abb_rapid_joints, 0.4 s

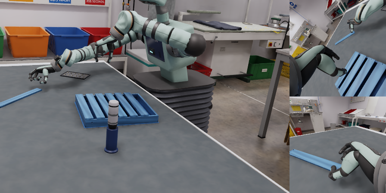R joints 77 22 -47 64 30 -76 143, 769 -43 46, 54 46 -71, 65 -76 0, 29, tips 13 11 91, 13 68 92, 5 37 62. L joints 87 90 -49 116 113 -80 50, 537 250 227, 0 0 -100, -91 42 0, 23, tips 13 -15 105, 13 -64 106, 5 -37 62. Torso joints 131. Base. Camera 1020 1501 567, -46 -82 -35, -88 46 9
T_ROB_R: MoveAbsJ [77.4,21.6,-47.1,63.5,29.8,-76.4,143.2], vmax, fine, tool0;
T_ROB_R: g_MoveTo 29.0;
T_ROB_R: Set_thumb [12.7,10.7,90.7];
T_ROB_R: Set_index [13.3,68.0,91.7];
T_ROB_R: Set_middle [5.2,36.6,62.4];
T_ROB_L: MoveAbsJ [87.2,90.0,-49.0,115.9,113.0,-79.5,49.8], vmax, fine, tool0;
T_ROB_L: g_MoveTo 23.4;
T_ROB_L: Set_thumb [12.8,-14.6,104.8];
T_ROB_L: Set_index [12.7,-64.1,105.6];
T_ROB_L: Set_middle [5.5,-37.0,61.9];
Set_torso [131.2];
Set_base [0.0,0.0,0.0];

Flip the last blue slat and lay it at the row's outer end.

T_ROB_R: MoveAbsJ [76.5,20.8,-49.4,60.5,27.4,-72.3,144.3], vmax, fine, tool0;
T_ROB_R: g_MoveTo 28.9;
T_ROB_R: Set_thumb [12.6,10.7,90.9];
T_ROB_R: Set_index [13.3,68.1,91.8];
T_ROB_R: Set_middle [5.2,36.6,62.5];
T_ROB_L: MoveAbsJ [87.0,89.9,-49.1,115.9,112.7,-79.3,49.8], vmax, fine, tool0;
T_ROB_L: g_MoveTo 23.0;
T_ROB_L: Set_thumb [12.6,-14.3,104.8];
T_ROB_L: Set_index [12.7,-64.0,105.6];
T_ROB_L: Set_middle [5.5,-37.0,62.0];
Set_torso [132.5];
Set_base [0.0,-0.2,0.0];
